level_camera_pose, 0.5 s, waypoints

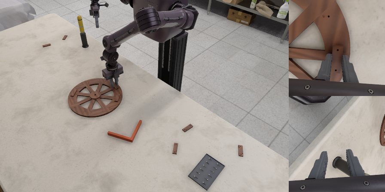R -356 874 1630, 10 73 -68, 18 -68 -71, 35. L -186 948 1059, 0 100 0, 81 0 58, 19. Base. Camera 1739, -1 70 71, 100 1 0
R411718657510573432518432429035 L454737515500600500581500558019 B500500500

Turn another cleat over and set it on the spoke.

R370725652486588455535461414035 L454737515500600500581500558000
